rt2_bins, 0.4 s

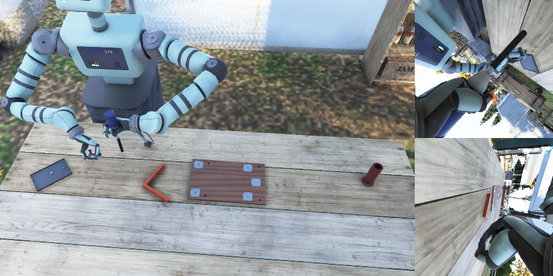R 480 -6 838, 73 6 -68, -9 100 0, 0, tips 15 33 90, 16 43 92, 6 37 57. L 488 85 1027, 62 -78 -6, 78 62 12, 0, tips 30 -55 85, 16 -30 60, 5 -28 60. Base. Camera 1201 517 1905, -63 -5 -77, -7 100 0

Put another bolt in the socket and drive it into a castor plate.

0 126 160 132 133 81 117 255 128 128 128 128 128 128 128 128 128 128 128 128 128 128 128 255 128 128 128 128 128 128 128 128 128 128 128 128
